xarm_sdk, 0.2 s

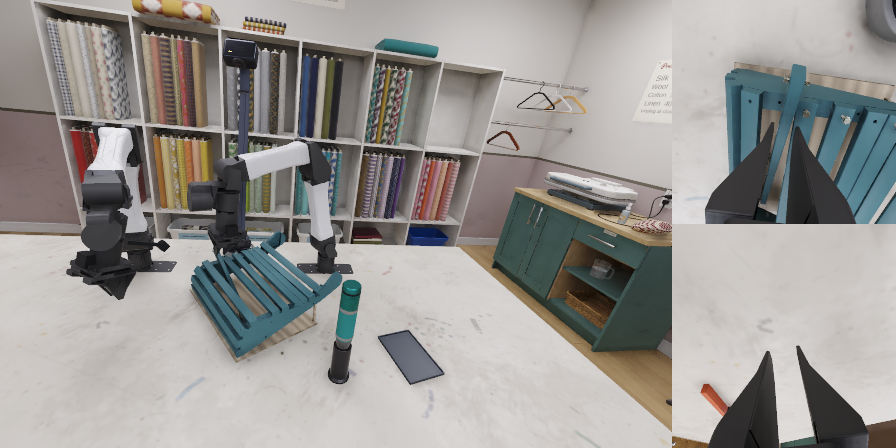R 323 -237 84, 21 -20 -96, 51 86 -7, 23. L 174 -33 123, 3 -7 -100, -46 89 -8, 19. Camera 990 135 556, -91 18 -37, 15 98 11
right.set_servo_cartesian([322.5, -237.1, 83.8, -176.1, 16.3, 150.5])
right.set_gripper_position(264)
left.set_servo_cartesian([173.8, -32.5, 122.5, -175.6, -0.3, -152.8])
left.set_gripper_position(212)

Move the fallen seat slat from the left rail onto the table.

right.set_servo_cartesian([322.7, -237.0, 84.0, -176.1, 16.3, 150.5])
left.set_servo_cartesian([173.9, -32.8, 117.5, -176.4, -0.3, -152.8])
left.set_gripper_position(218)
